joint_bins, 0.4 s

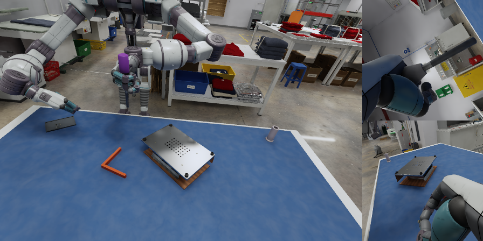R joints 44 35 -40 82 100 -78 -20, 608 -109 931, -55 37 -75, 55 83 1, 0, tips 23 49 133, 28 65 135, 9 55 83. L joints 68 50 -79 116 -23 -73 7, 756 246 1171, 70 71 -3, -71 70 -8, 0, tips 48 -74 129, 29 -47 85, 8 -47 84. Torso joints 568. Base. Camera 1327 406 1461, -80 2 -60, -5 99 10

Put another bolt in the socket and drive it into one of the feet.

129 103 137 103 155 146 168 0 128 128 128 128 128 128 128 128 128 131 111 125 127 127 132 123 0 128 128 128 128 128 128 128 128 128 127 128 128 128
